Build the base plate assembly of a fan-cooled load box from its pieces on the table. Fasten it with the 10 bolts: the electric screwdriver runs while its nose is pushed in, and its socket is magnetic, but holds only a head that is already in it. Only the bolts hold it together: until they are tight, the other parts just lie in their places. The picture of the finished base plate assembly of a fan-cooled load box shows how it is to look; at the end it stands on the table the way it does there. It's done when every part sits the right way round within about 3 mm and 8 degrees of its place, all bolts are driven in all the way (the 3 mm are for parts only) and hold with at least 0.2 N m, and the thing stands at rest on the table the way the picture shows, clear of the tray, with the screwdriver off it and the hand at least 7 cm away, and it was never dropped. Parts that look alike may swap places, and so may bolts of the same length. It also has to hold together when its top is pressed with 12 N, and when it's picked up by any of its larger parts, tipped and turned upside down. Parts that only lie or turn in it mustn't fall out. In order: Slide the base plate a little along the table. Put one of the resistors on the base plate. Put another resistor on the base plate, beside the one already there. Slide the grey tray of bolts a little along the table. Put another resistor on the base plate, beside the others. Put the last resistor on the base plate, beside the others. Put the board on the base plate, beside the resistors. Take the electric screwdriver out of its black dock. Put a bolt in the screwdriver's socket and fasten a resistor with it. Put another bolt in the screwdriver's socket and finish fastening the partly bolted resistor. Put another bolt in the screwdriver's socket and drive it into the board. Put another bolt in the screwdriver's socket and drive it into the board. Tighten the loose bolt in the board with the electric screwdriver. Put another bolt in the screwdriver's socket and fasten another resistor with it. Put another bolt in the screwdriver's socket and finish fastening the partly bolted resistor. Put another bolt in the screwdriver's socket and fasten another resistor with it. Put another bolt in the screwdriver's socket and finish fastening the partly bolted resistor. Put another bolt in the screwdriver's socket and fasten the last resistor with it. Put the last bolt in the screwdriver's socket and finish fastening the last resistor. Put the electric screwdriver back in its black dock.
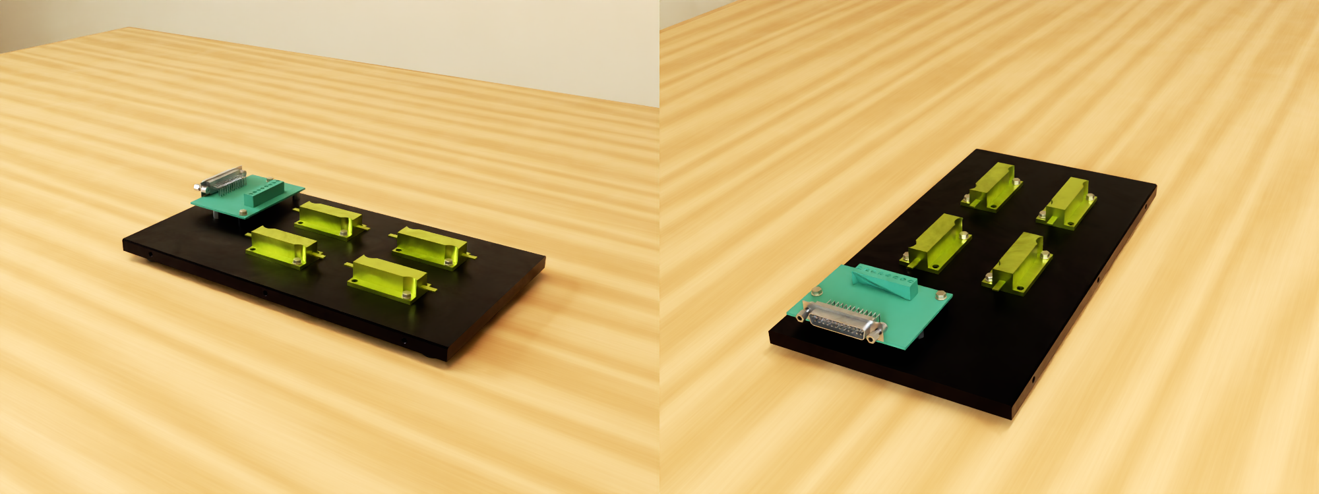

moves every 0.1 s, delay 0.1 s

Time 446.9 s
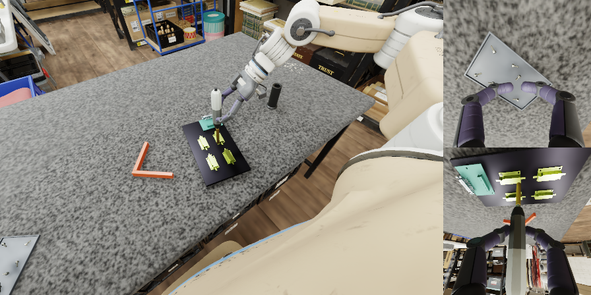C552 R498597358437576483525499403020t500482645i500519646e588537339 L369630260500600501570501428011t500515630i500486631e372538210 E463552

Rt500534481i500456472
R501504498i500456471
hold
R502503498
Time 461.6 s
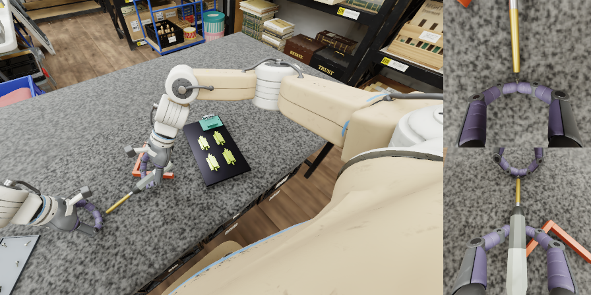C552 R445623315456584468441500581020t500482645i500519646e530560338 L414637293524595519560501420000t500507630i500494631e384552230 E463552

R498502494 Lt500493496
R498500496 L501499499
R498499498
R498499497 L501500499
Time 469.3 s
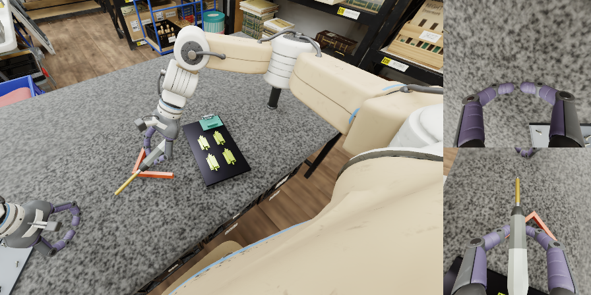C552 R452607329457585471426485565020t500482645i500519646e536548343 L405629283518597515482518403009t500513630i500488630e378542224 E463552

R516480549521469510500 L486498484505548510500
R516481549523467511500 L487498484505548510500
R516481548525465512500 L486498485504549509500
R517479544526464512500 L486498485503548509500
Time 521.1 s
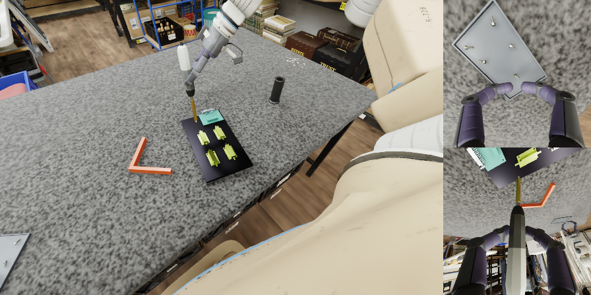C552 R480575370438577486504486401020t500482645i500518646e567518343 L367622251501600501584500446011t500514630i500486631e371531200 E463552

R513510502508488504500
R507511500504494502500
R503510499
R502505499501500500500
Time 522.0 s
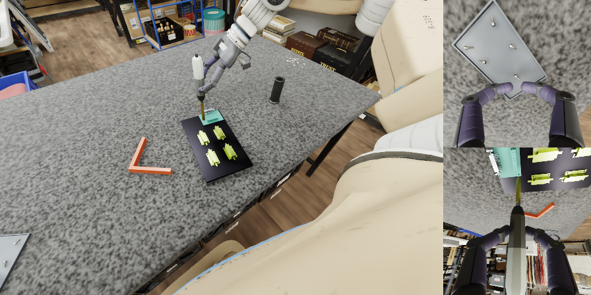C552 R486581372436575484523500403020t500482645i500518646e572522343 L367623251501600501584500446011t500514630i500486631e371531200 E463552

hold
hold
hold
hold
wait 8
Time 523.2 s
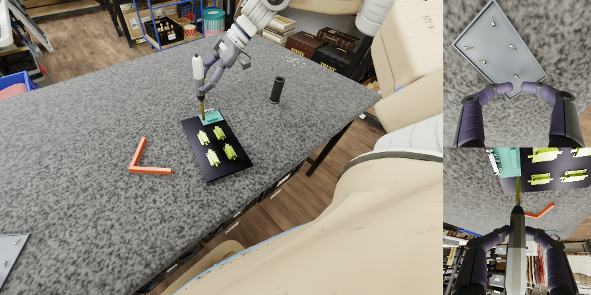C552 R486581372436575484523500403020t500482645i500518646e572522343 L367623251501600501584500446011t500514630i500486631e371531200 E463552

hold
hold
hold
hold
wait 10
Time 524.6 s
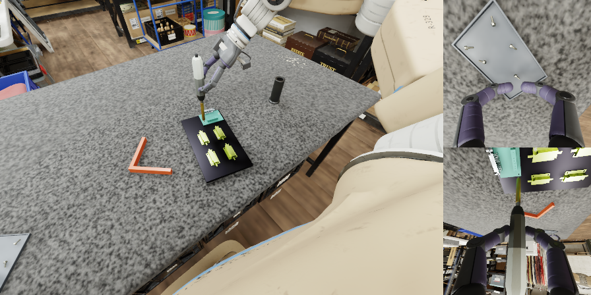C552 R486581372436575484523500403020t500482645i500518646e572522343 L367623251501600501584500446011t500514630i500486631e371531200 E463552

hold
hold
hold
hold
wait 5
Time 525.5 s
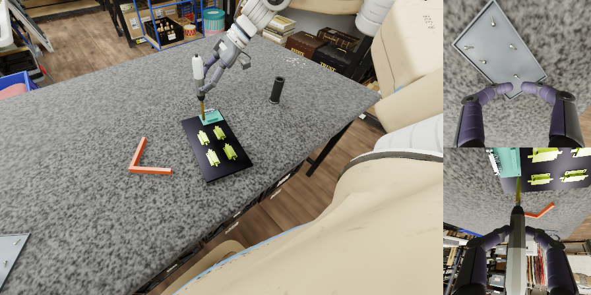C552 R486581372436575484523500403020t500482645i500518646e572522343 L367623251501600501584500446011t500514630i500486631e371531200 E463552

hold
hold
Ri500455471
hold
hold
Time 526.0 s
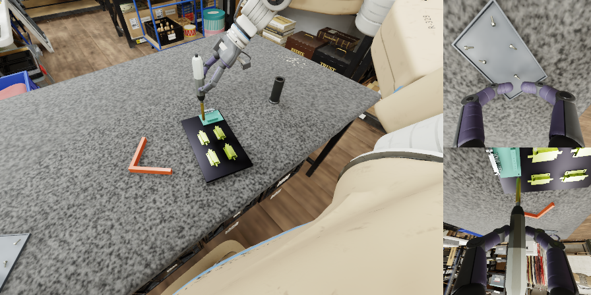C552 R486581372436575484523500403020t500482645i500518646e572522343 L367623251501600501584500446011t500514630i500486631e371531200 E463552

hold
Ri500455470
hold
hold
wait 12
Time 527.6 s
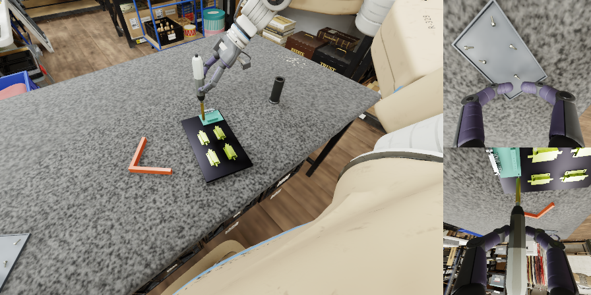C552 R486581372436575484523500403020t500482645i500519646e572522343 L367623251501600501584500446011t500514630i500486631e371531200 E463552

hold
hold
hold
hold
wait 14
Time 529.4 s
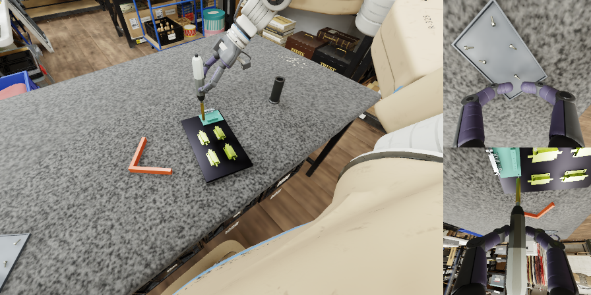C552 R486581372436575484523500403020t500482645i500519646e572522343 L367623251501600501584500446011t500514630i500486631e371531200 E463552

hold
hold
hold
hold
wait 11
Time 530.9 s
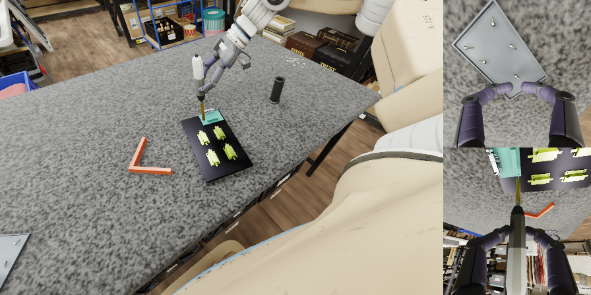C552 R486581372436575484523500403020t500482645i500519646e572522343 L367623251501600501584500446011t500514630i500486631e371531200 E463552

hold
hold
hold
hold
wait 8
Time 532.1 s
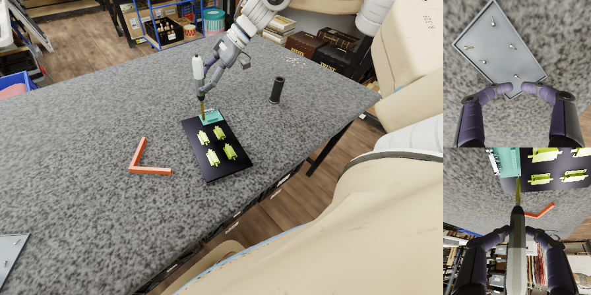C552 R486581372436575484523500403020t500482645i500519646e572522343 L367623251501600501584500446011t500514630i500486631e371531200 E463552

hold
hold
hold
hold
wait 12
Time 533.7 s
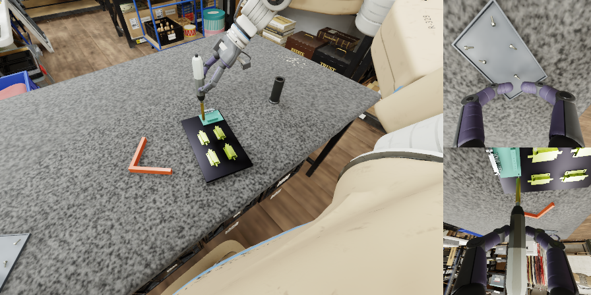C552 R486581372436575484523500403020t500482645i500519646e572522343 L367623251501600501584500446011t500514630i500486631e371531200 E463552

hold
R500499498
hold
R501499499
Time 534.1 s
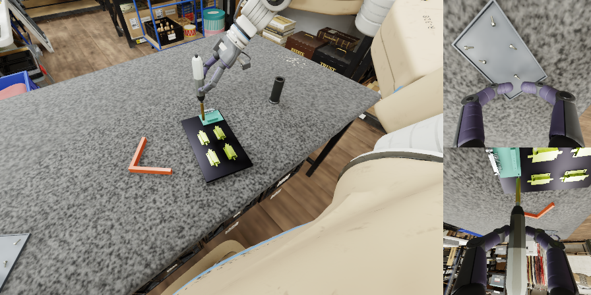C552 R485582372436575484523500403020t500482645i500519646e572522343 L367623251501600501584500446011t500514630i500486631e371531200 E463552

R501500499
R501502499
R500502499
R500501499
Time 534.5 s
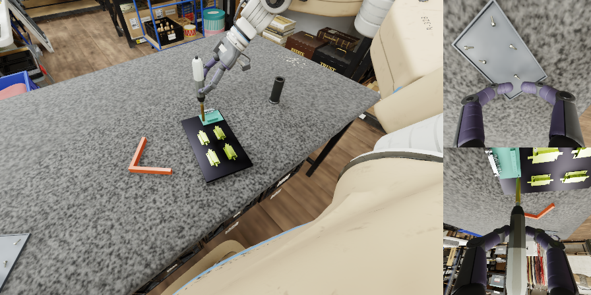C552 R486583372436575484523500403020t500482645i500519646e572522343 L367623251501600501584500446011t500514630i500486631e371531200 E463552

R501500499
R501500499
R501501499
hold
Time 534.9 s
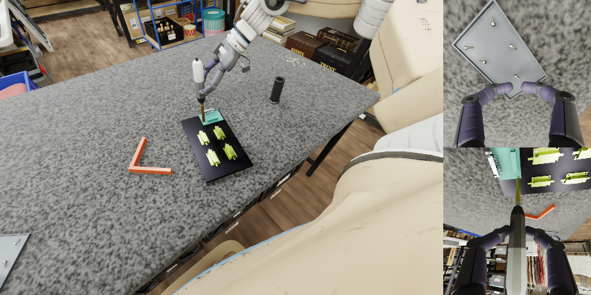C552 R486584372436575484523500403020t500482645i500519646e572523343 L367623251501600501584500446011t500514630i500486631e371531200 E463552

R501500499
R501498498
hold
R500498499
hold
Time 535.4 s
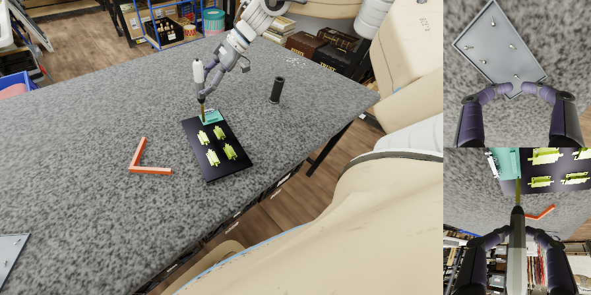C552 R486584372436575484523500403020t500482645i500519646e572523343 L367623251501600501584500446011t500514630i500486631e371531201 E463552

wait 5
R501497498
R501496498
R500495498
hold
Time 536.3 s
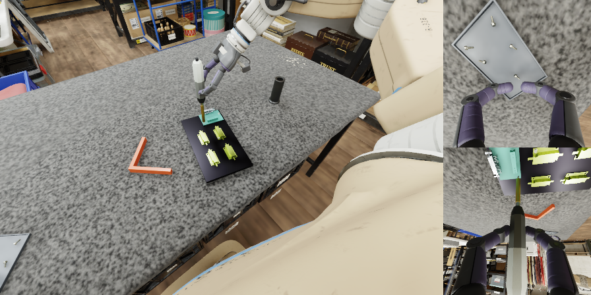C552 R486583372436575484523500403020t500482645i500519646e572523343 L367623251501600501584500446011t500514630i500486631e371531201 E463552

hold
R501497499
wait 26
R501499498
R501501498
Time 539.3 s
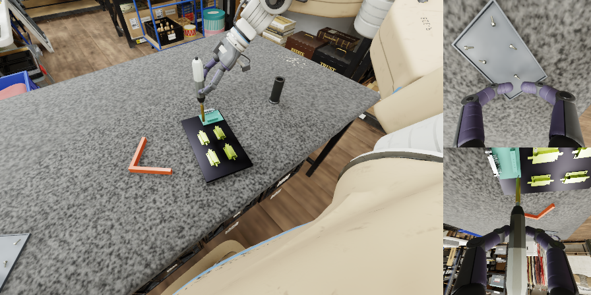C552 R485583372436575484523500403020t500482645i500519646e572523343 L367623251501600501584500446011t500514630i500486631e371531200 E463552

R501502499
R501501499
R501500499
R501500499
